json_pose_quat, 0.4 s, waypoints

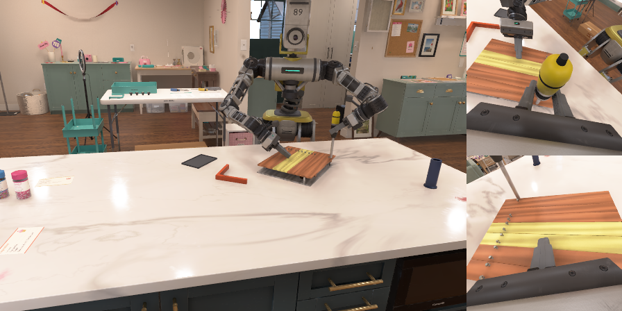R 545 -19 54, 16 80 -58, 98 -19 0, 0. L 518 173 171, -33 -70 -64, -90 43 -1, 32. Base. Camera 1980 -114 559, -94 -10 -34, -11 99 2
{"right": {"position": [0.545, -0.019, 0.054], "rotation": [0.290, -0.686, -0.566, -0.354], "gripper": 0.000}, "left": {"position": [0.518, 0.173, 0.171], "rotation": [0.359, 0.481, -0.766, 0.230], "gripper": 0.032}, "base": [0.000, 0.000, 0.000]}

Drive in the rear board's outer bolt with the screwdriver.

{"right": {"position": [0.545, -0.020, 0.051], "rotation": [0.289, -0.688, -0.566, -0.351]}, "left": {"position": [0.518, 0.173, 0.165], "rotation": [0.359, 0.482, -0.766, 0.229], "gripper": 0.022}}
